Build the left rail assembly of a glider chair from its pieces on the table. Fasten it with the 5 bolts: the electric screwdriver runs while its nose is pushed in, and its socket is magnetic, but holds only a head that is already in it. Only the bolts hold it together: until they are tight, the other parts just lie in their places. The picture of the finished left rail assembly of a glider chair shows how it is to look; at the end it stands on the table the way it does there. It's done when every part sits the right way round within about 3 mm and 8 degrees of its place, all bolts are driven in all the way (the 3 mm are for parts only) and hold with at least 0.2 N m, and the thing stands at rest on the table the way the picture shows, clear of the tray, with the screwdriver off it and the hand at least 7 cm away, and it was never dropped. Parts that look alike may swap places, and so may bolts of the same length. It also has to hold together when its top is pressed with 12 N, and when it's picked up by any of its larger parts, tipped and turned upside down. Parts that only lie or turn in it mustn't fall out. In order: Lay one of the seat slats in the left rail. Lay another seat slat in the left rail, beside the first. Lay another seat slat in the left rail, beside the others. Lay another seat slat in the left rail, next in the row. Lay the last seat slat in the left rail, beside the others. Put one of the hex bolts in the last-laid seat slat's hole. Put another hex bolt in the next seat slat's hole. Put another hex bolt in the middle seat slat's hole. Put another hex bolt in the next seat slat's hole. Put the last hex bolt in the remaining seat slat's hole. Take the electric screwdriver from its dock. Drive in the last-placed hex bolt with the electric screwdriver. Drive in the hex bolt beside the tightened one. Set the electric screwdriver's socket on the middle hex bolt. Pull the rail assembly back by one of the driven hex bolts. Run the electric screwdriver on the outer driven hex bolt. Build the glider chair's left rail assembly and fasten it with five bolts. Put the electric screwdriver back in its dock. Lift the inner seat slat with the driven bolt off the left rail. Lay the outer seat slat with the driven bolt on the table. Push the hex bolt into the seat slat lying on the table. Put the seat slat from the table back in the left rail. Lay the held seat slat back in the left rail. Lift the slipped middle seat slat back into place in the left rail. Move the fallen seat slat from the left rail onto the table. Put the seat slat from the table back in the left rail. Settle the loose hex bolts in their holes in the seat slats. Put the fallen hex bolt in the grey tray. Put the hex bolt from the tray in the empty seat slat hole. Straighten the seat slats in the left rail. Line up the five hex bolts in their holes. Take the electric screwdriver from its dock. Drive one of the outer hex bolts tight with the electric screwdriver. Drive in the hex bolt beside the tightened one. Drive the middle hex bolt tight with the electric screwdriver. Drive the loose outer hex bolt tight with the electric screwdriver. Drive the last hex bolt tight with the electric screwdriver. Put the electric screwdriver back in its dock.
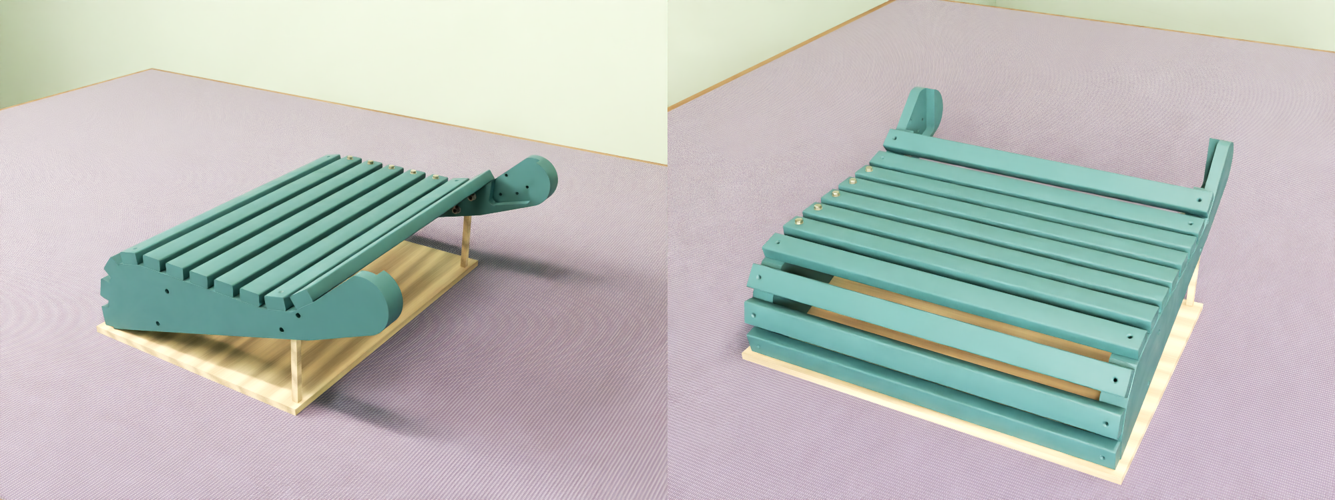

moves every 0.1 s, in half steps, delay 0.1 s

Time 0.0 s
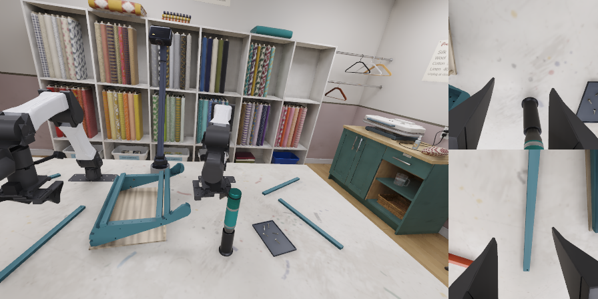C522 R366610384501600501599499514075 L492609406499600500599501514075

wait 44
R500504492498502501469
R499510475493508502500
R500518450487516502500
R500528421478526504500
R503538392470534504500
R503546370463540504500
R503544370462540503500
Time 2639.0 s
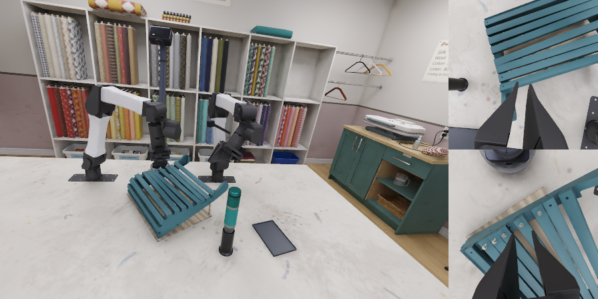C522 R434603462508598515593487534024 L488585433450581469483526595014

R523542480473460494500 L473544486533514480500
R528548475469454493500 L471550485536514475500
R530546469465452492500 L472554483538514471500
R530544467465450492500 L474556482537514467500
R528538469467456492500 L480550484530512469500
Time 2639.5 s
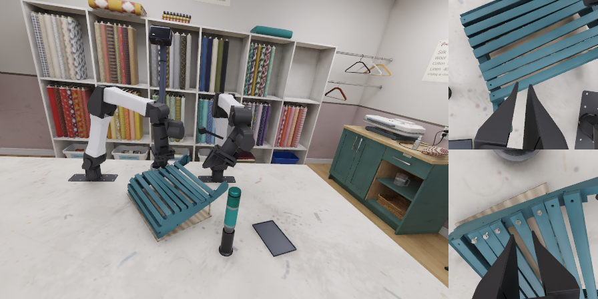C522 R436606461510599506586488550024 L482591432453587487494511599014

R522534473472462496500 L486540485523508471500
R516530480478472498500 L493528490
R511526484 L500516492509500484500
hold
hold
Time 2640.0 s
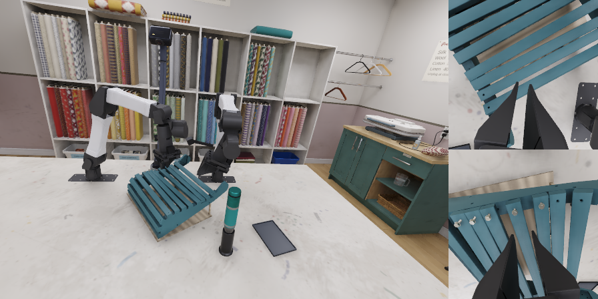C522 R440609457515599495574492566024 L478598430464593503502498600014

hold
hold
hold
hold
hold
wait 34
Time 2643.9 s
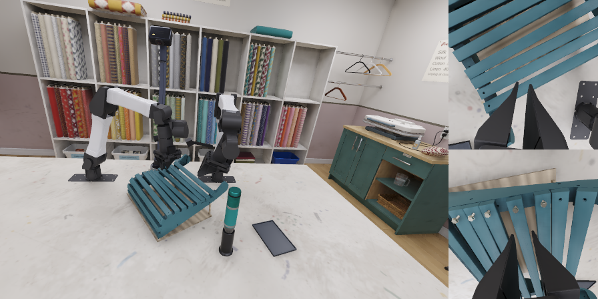C522 R440609456516599493573493568024 L479598430466594503502497600014

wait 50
R501516498
R502514494496498505500
R502516492
R502518492
hold
R502514494496498505500
hold
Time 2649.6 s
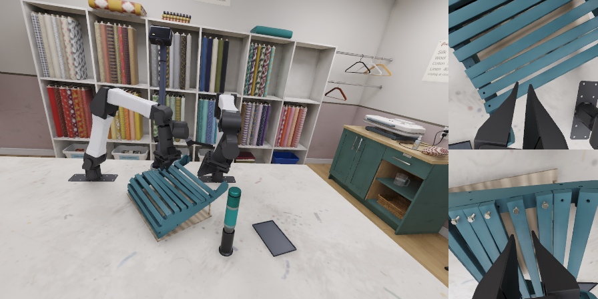C522 R440610456514599493573494568024 L479598430466594503502497600014

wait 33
R503510497
R502516499501500504500
R502522501500500506500
R502526501502500509500
R502530501502500509500
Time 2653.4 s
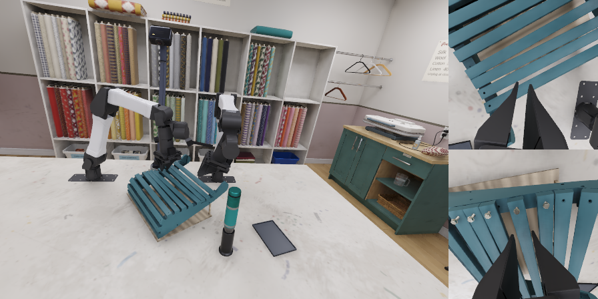C522 R440611456514599492573495568024 L479598430466594503502497600014

R502532501501500511500
R500530500
hold
hold
R502514501501500504500
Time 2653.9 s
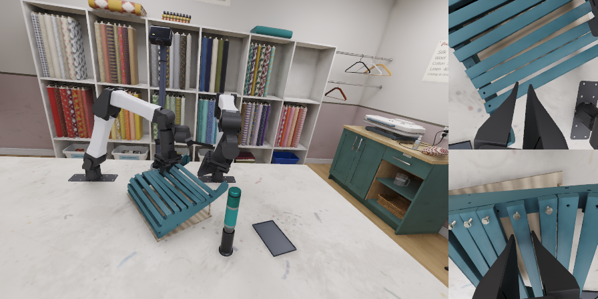C522 R440614456510599493573497568024 L479598430466594503502497600014

hold
hold
hold
hold
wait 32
R502510501499500502476
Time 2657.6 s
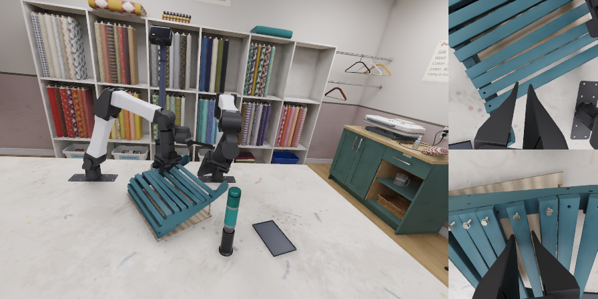C522 R440614456510599493573498568024 L479598430466594503502497600014

R502504501
R502500499500500500500
hold
hold
hold
R502500501
hold
L501500496
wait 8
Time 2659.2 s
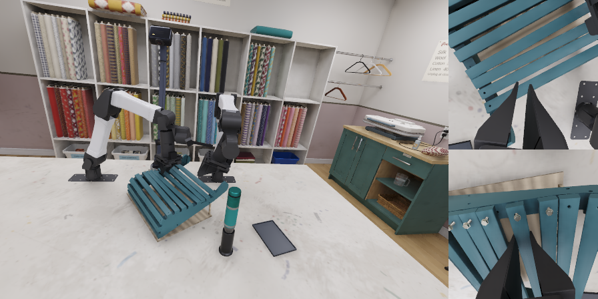C522 R440614456510599493573498568018 L479598430466594503502498600014

hold
hold
hold
hold
hold
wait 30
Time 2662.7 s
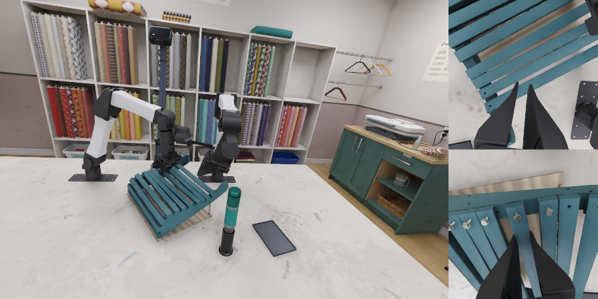C522 R440614456510599493573498568018 L479598430466594503502498600014

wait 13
R502498501
R504486499499500496500
R507474498497500491500
R507468498497500489500
R507464498496500486500
R507460498
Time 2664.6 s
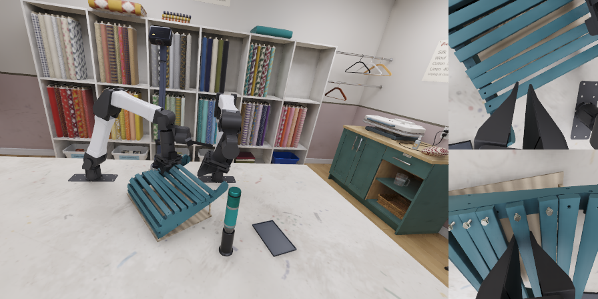C522 R440614456510599493573498568018 L479598430466594503502498600014

R506456500496500484500
hold
hold
hold
hold
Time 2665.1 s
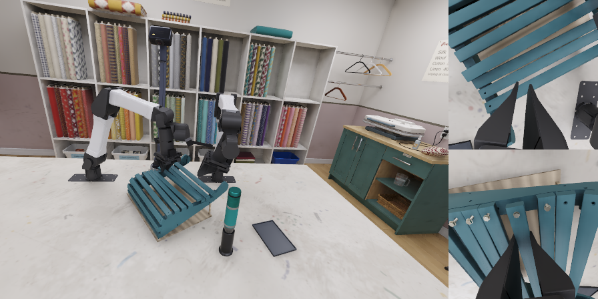C522 R440611456513599493573496568018 L479598430466594503502498600014

hold
hold
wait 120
R504486499499502496500
R506494500502506501500
R505500497505508504500
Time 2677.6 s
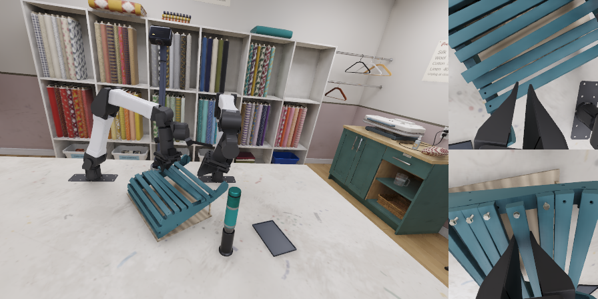C522 R440611456513599492573495568018 L479598430466594503502498600014

R505500497507510506500
R507500498508510507500
R507502498508510509500
hold
hold
hold
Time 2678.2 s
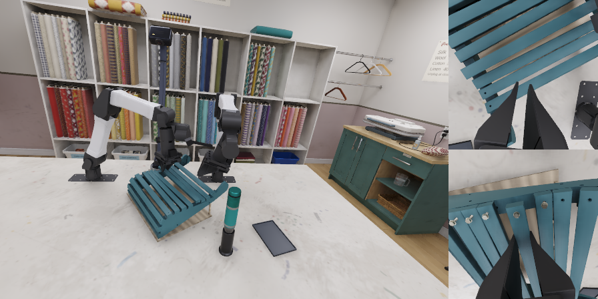C522 R441611456510599494576496565018 L479598430466594503502498600014

hold
hold
hold
hold
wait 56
R507498498502502499509
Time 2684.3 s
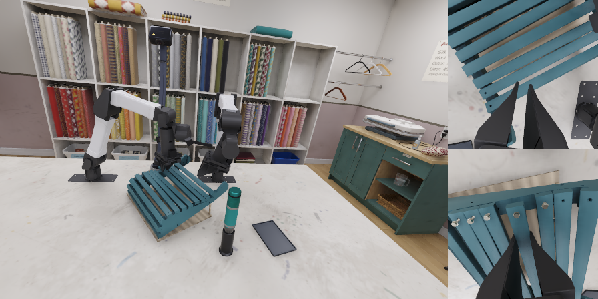C522 R440611456509600495576497565018 L479598430466594503502498600014

R504496499501502498500
R504496499499500498500
hold
R502502499500500500509
R502512499501500504500
R502520499502500507500
R502526499502500509500
R501532498501500511500
R501532498501500511500
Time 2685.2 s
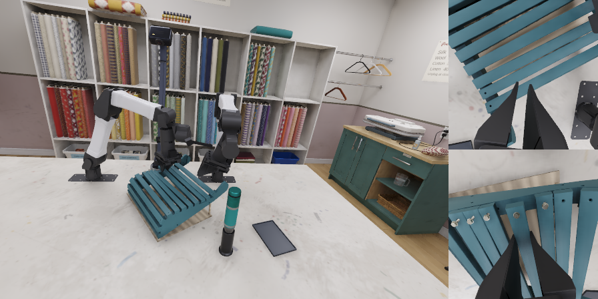C522 R440612456508600495576497565019 L479598430466594503502498600014

R501528498502500509500
hold
hold
hold
hold
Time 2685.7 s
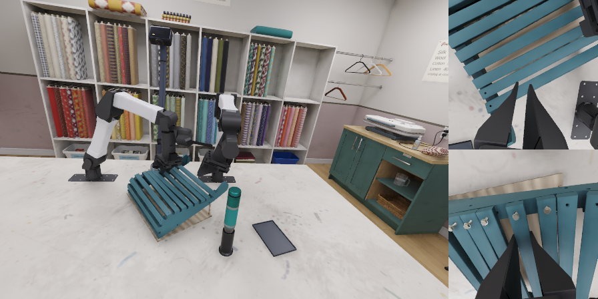C522 R440614456505600496576499565019 L479598430466594503502498600014

hold
hold
hold
hold
hold
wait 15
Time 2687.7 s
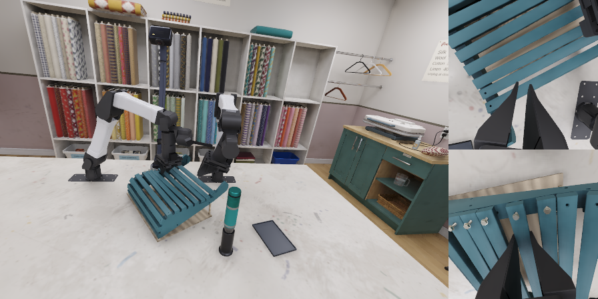C522 R440614456505600496576499565019 L479598430466594503502498600014

hold
hold
hold
hold
hold
hold
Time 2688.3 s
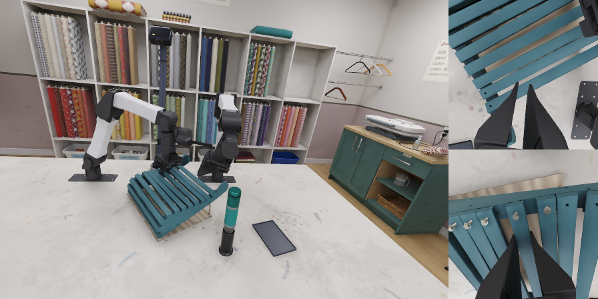C522 R440614456505600496576499565019 L479598430466594503502498600014

hold
hold
hold
hold
hold
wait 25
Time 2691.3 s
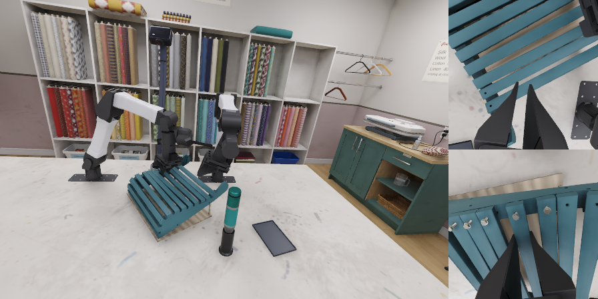C522 R440614456505600496576499565019 L479598430466594503502498600014

hold
hold
hold
hold
hold
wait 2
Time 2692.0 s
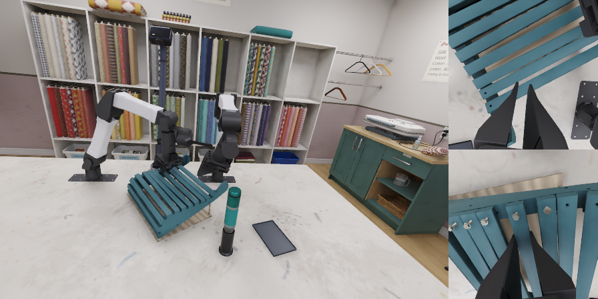C522 R440614456505600496576499565019 L479598430466594503502498600014

hold
hold
hold
hold
hold
hold
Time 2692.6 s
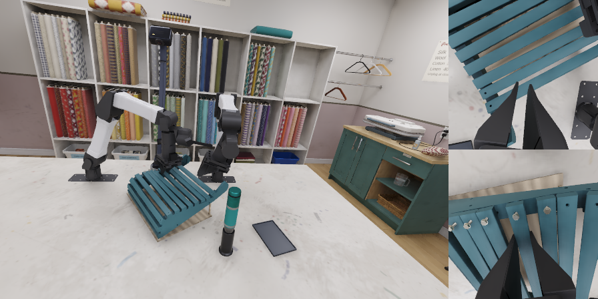C522 R440614456505600496576499565019 L479598430466594503502498600014

hold
hold
hold
hold
hold
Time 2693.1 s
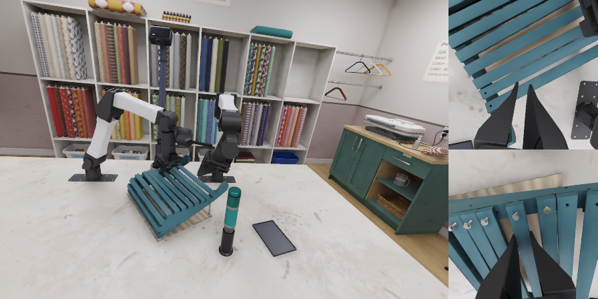C522 R440614456505600496576499565019 L479598430466594503502498600014

hold
hold
hold
hold
hold
hold
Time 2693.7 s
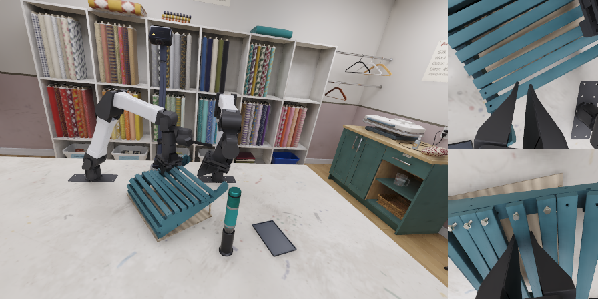C522 R440614456505600496576499565019 L479598430466594503502498600014

hold
hold
hold
hold
hold
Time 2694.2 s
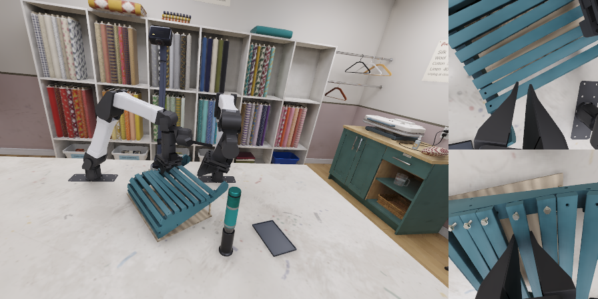C522 R440614456505600496576499565019 L479598430466594503502498600014

R502516499501500504515
R502508499499500502505
R502500501500500500497
R502498501499500498500
R502496501499500498497
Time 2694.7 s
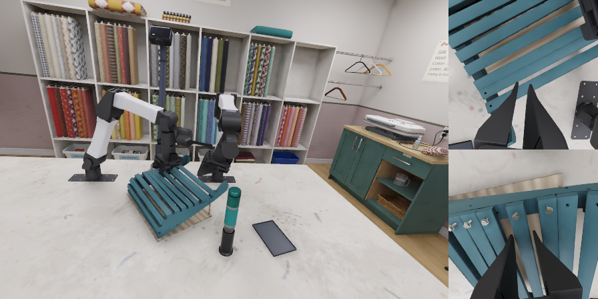C522 R440614456505600496576499565027 L479598430466594503502498600014

R502484501498500493500
R502466499498500487500
R502452499497500482500
R500440500496500478500
R500432500495500476500
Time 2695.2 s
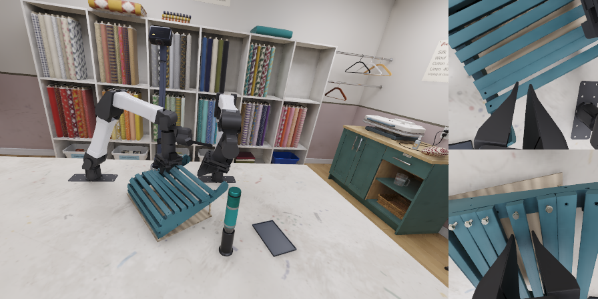C522 R440613456506600495576498565024 L479598430466594503502498600014

R498432501495500476500
R498448501
hold
hold
hold
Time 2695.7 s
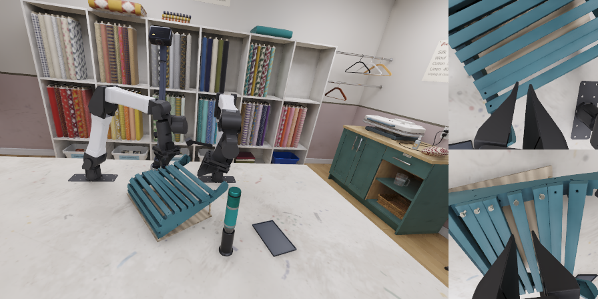C522 R440604456516598493575492565024 L479598430466594503502498600014

hold
hold
hold
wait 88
R500486500498500493500 L501502496501502498486
R499472502497500489500 L501502490495508496500
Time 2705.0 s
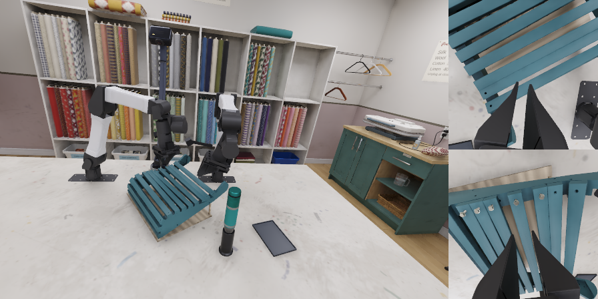C522 R440604456517598493575492565024 L479598430466594503502498600014

R499452502497500482500 L503502482490518493500
R495422503494500471500 L502504478484530489500
R493402504494500465500 L504506472481542486500
R491400503492500464500 L505508470476552482500
R493414504493500469500 L505510470475556480500
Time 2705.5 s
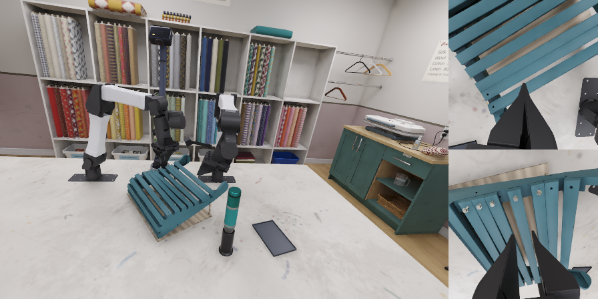C522 R439599456523597492575488565024 L479598429468595503508500600000

R497440503 L507510471473560479500
L507510471473562478500
R504480501498500491500 L510510467473564478500
L510510465475564478500
L511514462476564476500
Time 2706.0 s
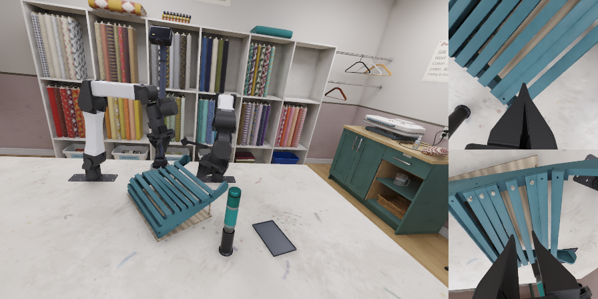C522 R438590456533594490573481565024 L478599426476597500536509593000

L512516460476564476500
L511520455478564475500
L512524451478562475500
L515530448482558476500
L515538450487552480500
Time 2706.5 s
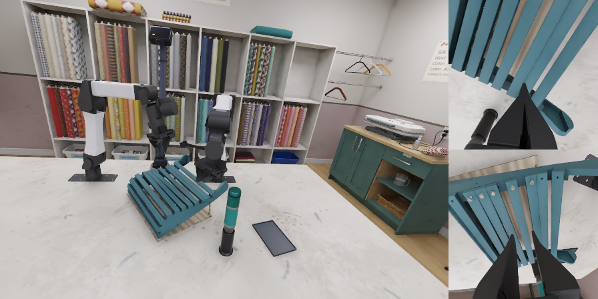C522 R438590456533594490573481565024 L479602421486599496564512576000

L514542458495540482500
L512542466501530488500
L509536478505520491500
L505526485506512493500
hold
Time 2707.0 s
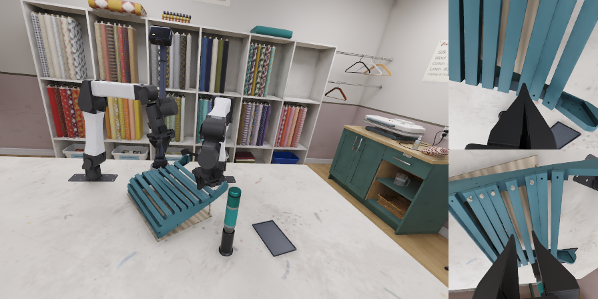C522 R438590456533594490573481565024 L481608417494600498579506560000

hold
L499502489
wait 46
L500502492
hold
hold
hold
hold
hold
hold
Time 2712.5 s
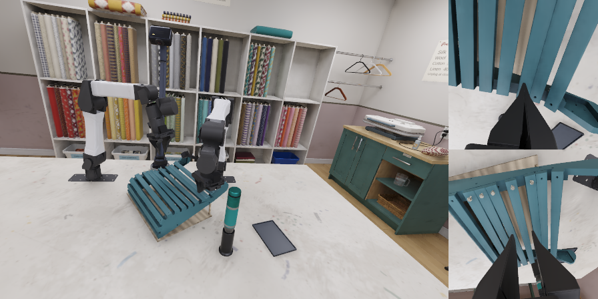C522 R438590456533594490573481565024 L481610416494600499580505560000

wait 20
L500504494
L501514496505502497500
L501524498511500499500
L500530500513500498500
L500530500513500498500
L500526500511500499500
L500520500509500498500
hold
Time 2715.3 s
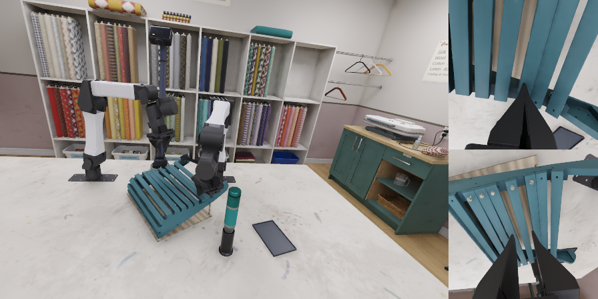C522 R438590456533594490573481565024 L481613416495600504580502560000

hold
hold
hold
hold
hold
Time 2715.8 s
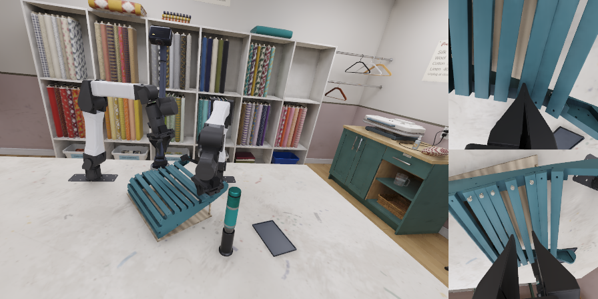C522 R438590456533594490573481565024 L481613416495600504580502560000

hold
hold
hold
hold
hold
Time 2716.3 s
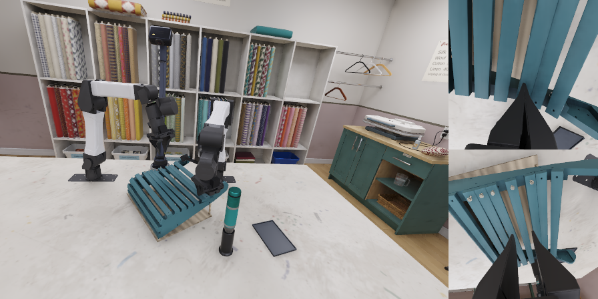C522 R438590456533594490573481565024 L481613416495600504580502560000

hold
hold
hold
hold
hold
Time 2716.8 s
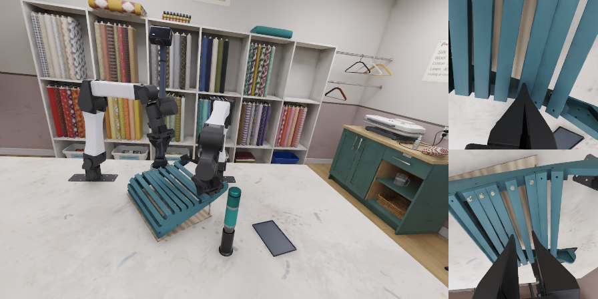C522 R438590456533594490573481565024 L481613416495600504580502560000

hold
hold
hold
hold
hold
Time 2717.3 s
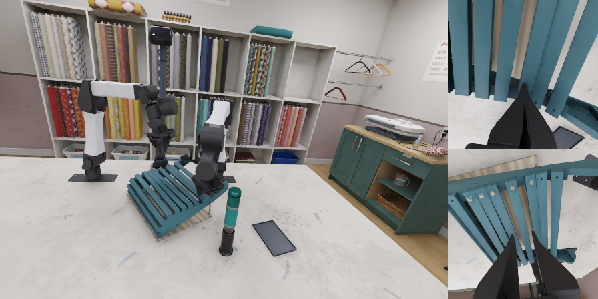C522 R438590456533594490573481565024 L481613416495600504580502560000

hold
hold
hold
hold
hold
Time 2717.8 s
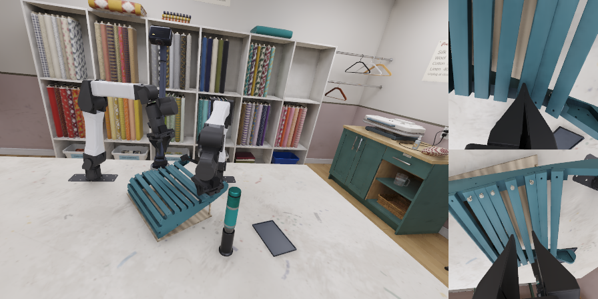C522 R438590456533594490573481565024 L481613416495600504580501560000

hold
hold
hold
hold
hold
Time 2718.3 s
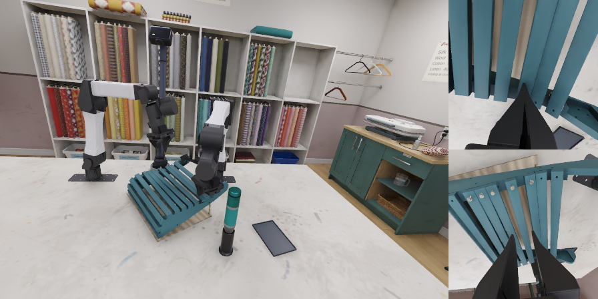C522 R438590456533594490573481565024 L481613416495600504580501560000

hold
L499516498504498499500
L492516498504494501500
L488516497504490501500
L487518494504486501500
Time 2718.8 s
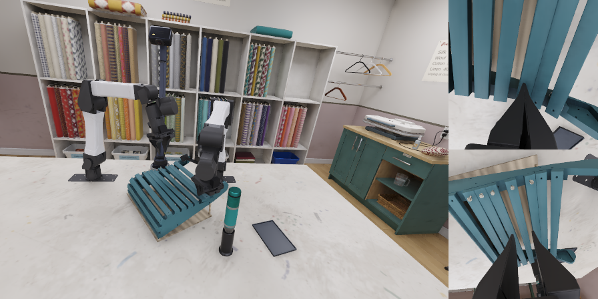C522 R438590456533594490573481565024 L481613416495600504580501560000

L488520492504484501500
L486520492504482501500
L486522492504482501500
hold
L488522492
